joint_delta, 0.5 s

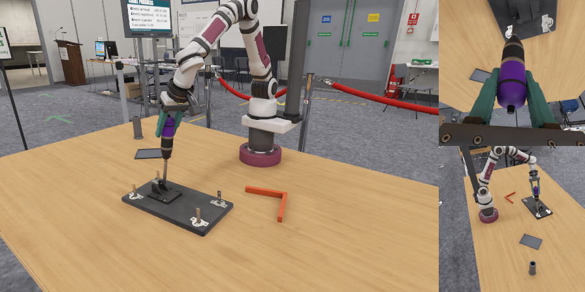R joints -3 26 98 -54 75 105, 399 -101 963, -3 -49 -87, 96 -25 11, 36. Camera 907 504 1232, -73 -57 -38, -62 79 0

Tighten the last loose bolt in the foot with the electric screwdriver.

R500502503500494506490
